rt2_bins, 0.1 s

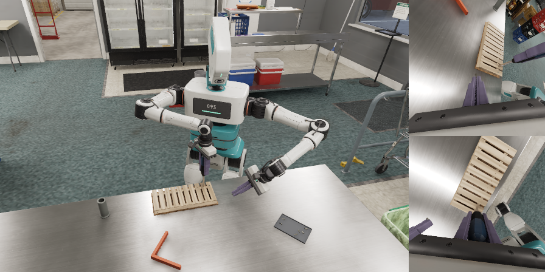R 349 27 136, 0 0 -100, -64 -77 0, 30. L 407 203 89, 2 -64 -77, -52 -66 54, 2. Base. Camera 1360 302 1035, -80 -22 -55, -28 96 3

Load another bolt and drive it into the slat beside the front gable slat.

0 128 128 128 128 128 128 255 127 118 127 123 110 110 255 128 128 128
